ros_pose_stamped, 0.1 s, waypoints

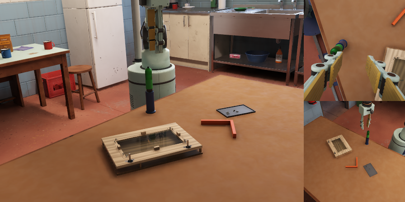R -132 -533 324, -1 2 -100, 10 -100 -2, 55. Base. Camera -535 -1809 574, 26 90 -35, 95 -30 -5
pose: {position: {x: -0.1324, y: -0.5326, z: 0.3236}, orientation: {x: -0.999, y: -0.048, z: 0.005, w: 0.008}}
gripper: {position: 0.0550}
base: {forward: 0.0000, left: 0.0000, turn_left: 0.000}

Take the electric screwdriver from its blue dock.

pose: {position: {x: -0.1347, y: -0.5237, z: 0.3309}, orientation: {x: -0.992, y: -0.122, z: 0.003, w: 0.012}}
base: {forward: -0.0002, left: -0.0002, turn_left: 0.000}
